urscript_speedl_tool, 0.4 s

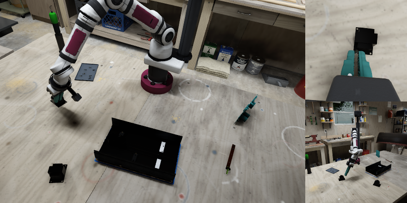R -358 614 575, -39 88 27, 58 0 82, 6. Camera 1432, 6 72 69, 100 -8 0

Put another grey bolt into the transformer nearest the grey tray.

speedl(in_tool([-0.018, -0.002, 0.033, 0.01, -0.01, 0.02]), a=5)
rq_move(255)
